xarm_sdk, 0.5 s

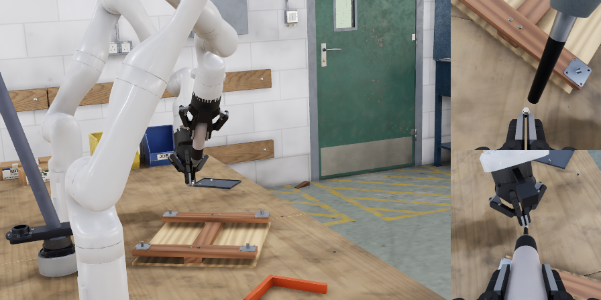R 411 127 273, 0 57 -82, 95 -25 -18, 32. L 413 270 110, -10 -45 -89, -98 -12 17, 2. Camera -75 -1509 584, 31 93 -21, 94 -33 -5
right.set_servo_cartesian([411.2, 126.6, 273.1, -167.7, -33.0, 68.3])
right.set_gripper_position(315)
left.set_servo_cartesian([412.5, 270.1, 110.4, 169.4, -25.2, -78.7])
left.set_gripper_position(19)

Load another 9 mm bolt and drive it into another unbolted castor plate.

right.set_servo_cartesian([411.4, 132.7, 263.6, -167.8, -33.3, 68.4])
right.set_gripper_position(0)
left.set_servo_cartesian([412.5, 270.2, 111.4, 169.4, -25.3, -78.7])
left.set_gripper_position(8)
